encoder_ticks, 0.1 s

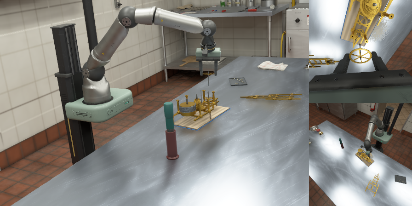R joints 7 40 30 73 -7 74 -90, 612 163 956, -12 19 -97, -94 -34 5, 57. Torso joints 430. Base. Camera 1374 -1505 1443, -52 79 -32, 85 52 -9
2123,2505,2395,2876,1972,2895,1029,57,430,0,0,2048

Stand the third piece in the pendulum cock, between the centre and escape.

2195,2540,2414,2850,2028,2913,971,47,430,0,0,2048
